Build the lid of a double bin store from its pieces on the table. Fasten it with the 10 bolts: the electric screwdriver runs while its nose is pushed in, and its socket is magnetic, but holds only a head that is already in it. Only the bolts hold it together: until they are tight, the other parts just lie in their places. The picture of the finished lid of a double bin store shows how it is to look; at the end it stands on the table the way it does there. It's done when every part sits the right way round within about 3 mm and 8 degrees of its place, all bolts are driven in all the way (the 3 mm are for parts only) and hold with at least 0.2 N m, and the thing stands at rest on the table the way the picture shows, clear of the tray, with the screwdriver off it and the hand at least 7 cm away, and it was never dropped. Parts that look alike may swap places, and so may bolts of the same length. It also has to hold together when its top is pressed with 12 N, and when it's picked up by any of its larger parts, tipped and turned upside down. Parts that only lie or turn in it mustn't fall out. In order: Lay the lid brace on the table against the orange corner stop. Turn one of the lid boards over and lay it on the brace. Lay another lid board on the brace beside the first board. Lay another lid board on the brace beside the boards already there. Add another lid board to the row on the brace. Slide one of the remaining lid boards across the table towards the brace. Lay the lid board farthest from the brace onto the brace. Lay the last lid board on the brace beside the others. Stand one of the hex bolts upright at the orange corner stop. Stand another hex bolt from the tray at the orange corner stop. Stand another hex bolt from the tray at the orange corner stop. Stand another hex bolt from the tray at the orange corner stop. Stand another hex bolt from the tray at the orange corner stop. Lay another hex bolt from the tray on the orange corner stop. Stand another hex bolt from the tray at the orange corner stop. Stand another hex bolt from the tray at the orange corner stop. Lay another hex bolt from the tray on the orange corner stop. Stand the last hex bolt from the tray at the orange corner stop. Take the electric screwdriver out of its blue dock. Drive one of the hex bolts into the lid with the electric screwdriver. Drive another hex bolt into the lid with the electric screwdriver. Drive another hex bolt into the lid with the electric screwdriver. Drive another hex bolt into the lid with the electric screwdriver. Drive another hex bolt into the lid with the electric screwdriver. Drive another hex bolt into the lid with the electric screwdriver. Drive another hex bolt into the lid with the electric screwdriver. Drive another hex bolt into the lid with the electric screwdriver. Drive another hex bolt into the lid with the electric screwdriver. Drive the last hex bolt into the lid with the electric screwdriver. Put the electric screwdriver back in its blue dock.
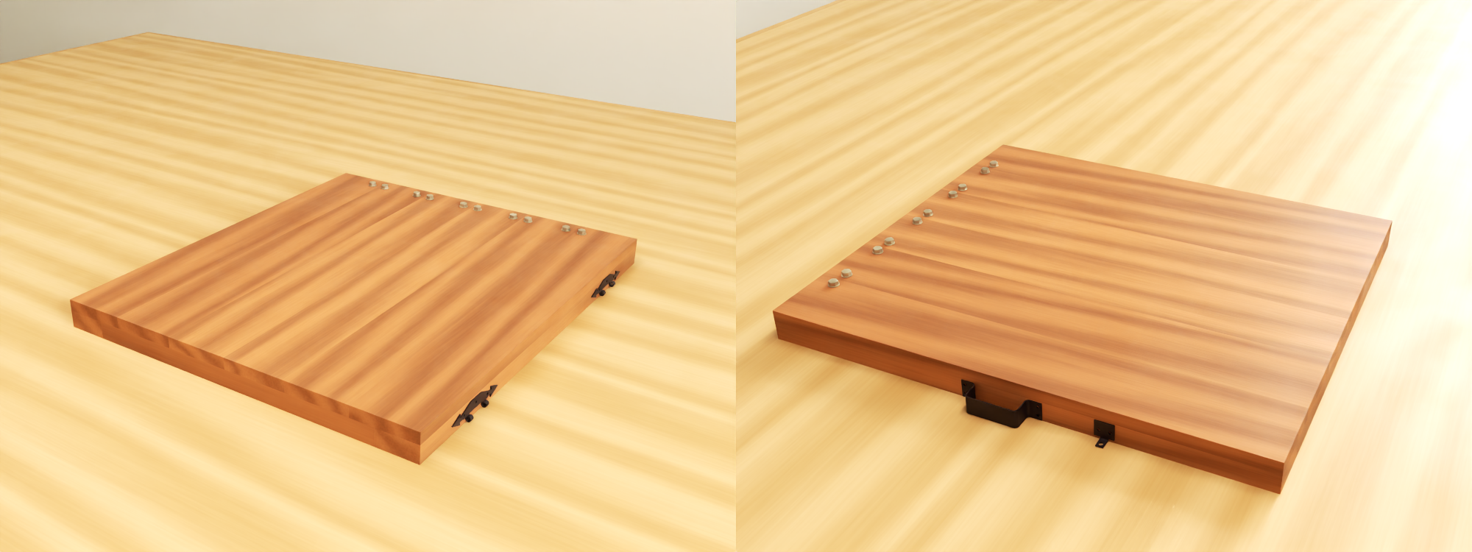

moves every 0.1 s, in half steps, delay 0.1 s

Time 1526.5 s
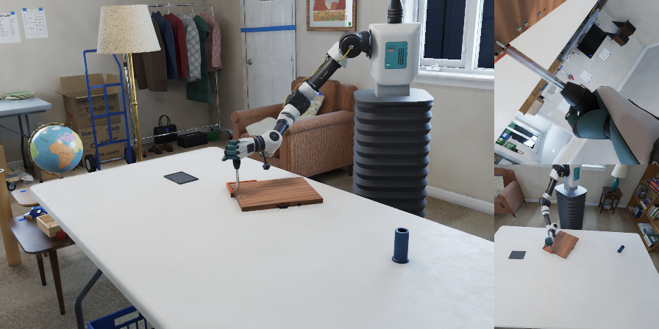C517 R466627713401504513487499401000t535564602i520538568m505537567r490534562l477534557e553593795

R504498498
R502500500m500508489
hold
Rr500509490
Rm501508489
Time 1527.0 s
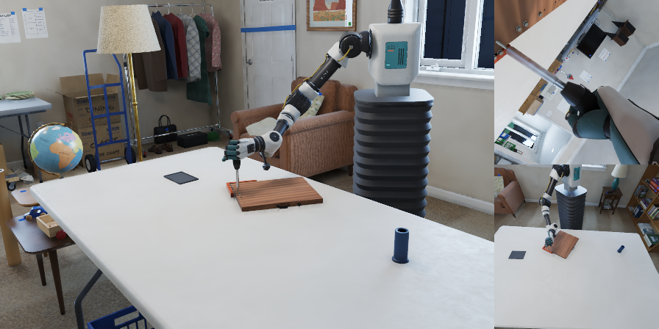C517 R466627713401504513487499401000t535564602i520538568m505537567r490534562l477534557e553594795

hold
Rl500509494
R504498500
hold
hold
hold
